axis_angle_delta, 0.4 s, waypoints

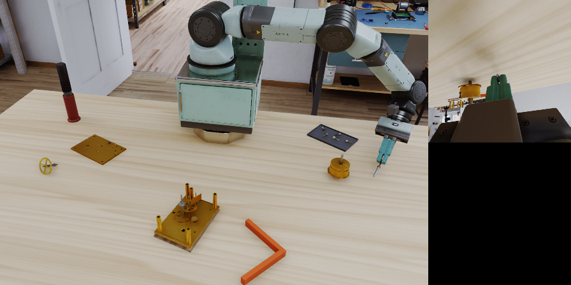R 145 524 46, 63 -28 -72, 40 92 0, 3. Camera 1126 196 719, -81 -16 -56, -19 98 0

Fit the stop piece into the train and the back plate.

position: 11.7 -10.2 2.7; rotation: -0.44 0.80 -0.41 24.9; gripper: 0.0
